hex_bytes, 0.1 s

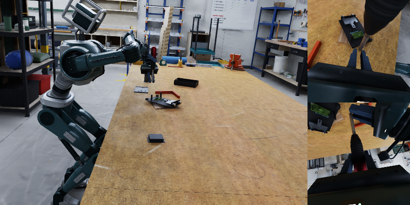R 20 265 1750, 78 61 15, -18 0 98, 34. L 13 402 1764, 22 63 -74, -96 1 -28, 12. Base. Camera 511, 2 30 95, 100 -6 0

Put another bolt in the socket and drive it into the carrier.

800800800800800800FFD800800800800800800E37800800800
